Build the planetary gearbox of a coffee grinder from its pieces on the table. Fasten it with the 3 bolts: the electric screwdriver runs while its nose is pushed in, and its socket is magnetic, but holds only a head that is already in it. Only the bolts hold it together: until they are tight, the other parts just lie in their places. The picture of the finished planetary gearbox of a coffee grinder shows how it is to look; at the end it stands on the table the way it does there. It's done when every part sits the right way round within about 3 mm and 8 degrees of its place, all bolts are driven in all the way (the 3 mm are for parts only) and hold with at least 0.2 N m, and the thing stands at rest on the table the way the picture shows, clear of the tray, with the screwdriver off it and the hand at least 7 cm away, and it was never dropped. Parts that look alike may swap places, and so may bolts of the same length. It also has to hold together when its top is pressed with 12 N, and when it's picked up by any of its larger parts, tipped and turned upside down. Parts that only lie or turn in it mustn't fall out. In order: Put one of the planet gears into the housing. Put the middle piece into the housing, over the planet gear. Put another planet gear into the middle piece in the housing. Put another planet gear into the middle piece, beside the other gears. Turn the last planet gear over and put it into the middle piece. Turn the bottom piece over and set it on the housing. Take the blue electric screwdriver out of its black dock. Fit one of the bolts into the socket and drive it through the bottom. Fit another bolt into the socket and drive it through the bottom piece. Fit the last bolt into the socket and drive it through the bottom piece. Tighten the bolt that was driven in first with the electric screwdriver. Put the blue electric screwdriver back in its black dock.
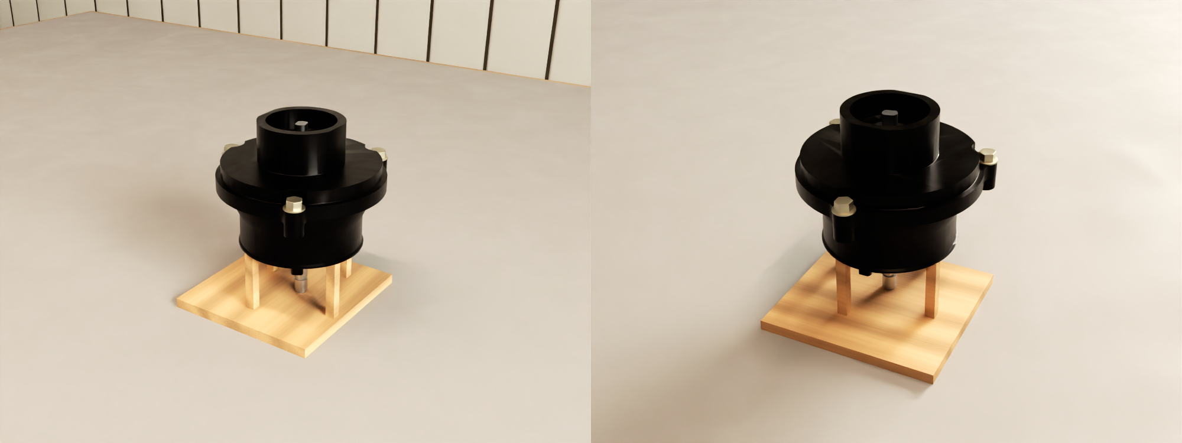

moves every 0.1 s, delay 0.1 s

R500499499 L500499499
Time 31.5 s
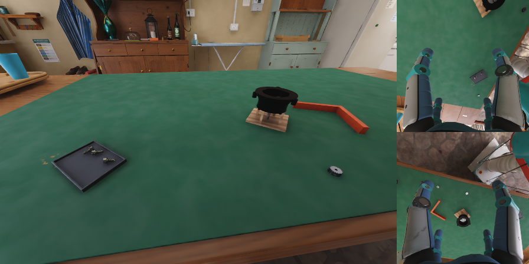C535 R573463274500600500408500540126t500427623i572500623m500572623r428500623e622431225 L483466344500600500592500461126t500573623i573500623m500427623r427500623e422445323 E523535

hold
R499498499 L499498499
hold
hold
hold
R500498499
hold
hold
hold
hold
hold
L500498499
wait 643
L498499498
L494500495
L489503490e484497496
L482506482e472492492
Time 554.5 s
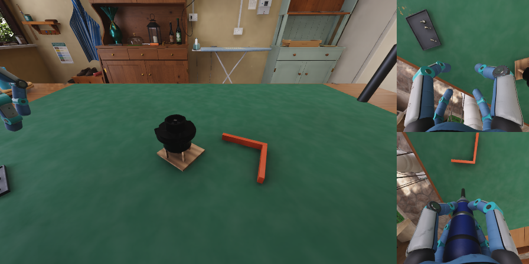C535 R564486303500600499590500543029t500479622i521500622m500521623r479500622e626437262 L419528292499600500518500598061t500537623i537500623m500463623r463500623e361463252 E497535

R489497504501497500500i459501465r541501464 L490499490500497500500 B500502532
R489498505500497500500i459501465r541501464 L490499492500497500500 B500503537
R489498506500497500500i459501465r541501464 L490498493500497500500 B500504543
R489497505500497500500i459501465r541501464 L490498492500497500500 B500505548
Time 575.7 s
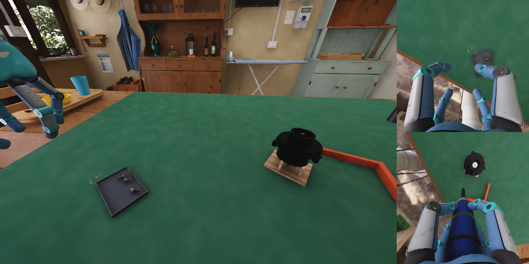C532 R576487302500600499594500535028t500479622i521500622m500521623r479500622e632437256 L430528305500600500526500596061t500537623i537500623m500463623r463500623e367465271 E500532

Ri458502463m502456462r540503466
Ri458502463m502456462r540503466
Ri458502463m502456462r540503466
Ri458502463m502456462r540503466
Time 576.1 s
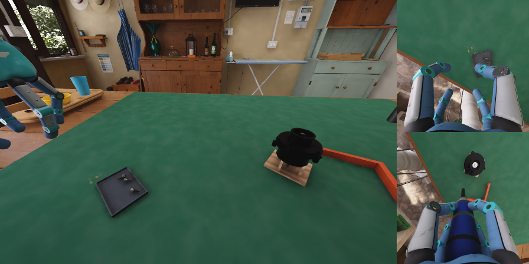C532 R576487302500600499594500535028t500479622i521500622m500521623r479500622e632437256 L430528305500600500526500596061t500537623i537500623m500463623r463500623e367465271 E500532

Ri458502463m502456462r540503466
Ri458502463m502456462r540503466
Ri458502463m502456462r540503466
Ri458502463m502456462r540503466
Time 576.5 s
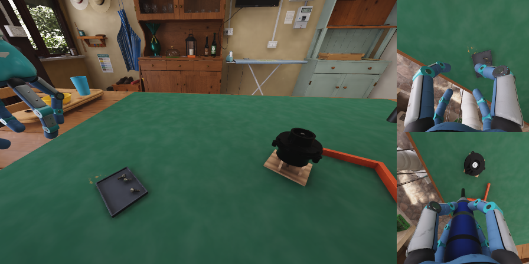C532 R576487302500600499594500535028t500479622i521500622m500521623r479500622e632437256 L430528305500600500526500596061t500537623i537500623m500463623r463500623e367465271 E500532

Ri458502463m502456462r540503466
Ri458502463m502456462r540503466
Ri458502463m502456462r540503466
Ri458502463m502456462r540503466
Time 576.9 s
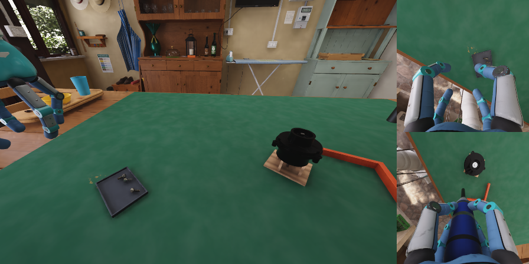C532 R576487302500600499594500535028t500479622i521500622m500521623r479500622e632437256 L430528305500600500526500596061t500537623i537500623m500463623r463500623e367465271 E500532

Ri458502463m502456462r540503466
Ri458502463m502456462r540503466
Ri458502463m502456462r540503466
Ri458502463m502456462r540503466
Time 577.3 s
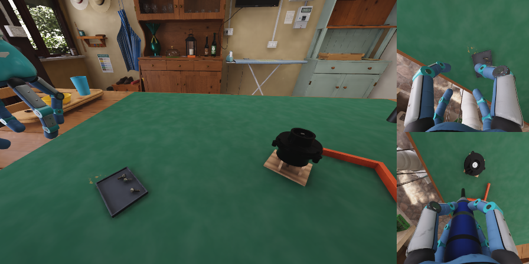C532 R576487302500600499594500535028t500479622i521500622m500521623r479500622e632437256 L430528305500600500526500596061t500537623i537500623m500463623r463500623e367465271 E500532

Ri458502463m502456462r540503466
Ri458502463m502456462r540503466
Ri458502463m502456462r540503466
Ri458502463m502456462r540503466
